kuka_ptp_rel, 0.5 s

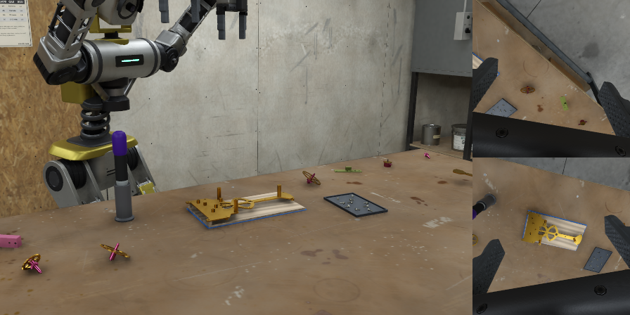R joints 129 16 -77 80 -53 115 -99, 343 -40 479, 0 2 -100, 6 100 2, 110. L joints -14 135 49 103 -40 100 -136, 329 236 430, 0 0 -100, -1 100 0, 110. Torso joints 366. Base. Camera 1185 -1103 450, -52 82 -25, 85 53 -1

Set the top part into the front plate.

R: PTP_REL {A1 -9.68, A2 8.68, A3 6.78, A4 7.36, A5 -6.10, A6 -2.20, A7 22.09}
L: PTP_REL {A1 0.03, A2 -0.13, A3 -0.05, A4 0.23, A5 -0.07, A6 -0.11, A7 0.06}
SET_torso({t1 0.9})
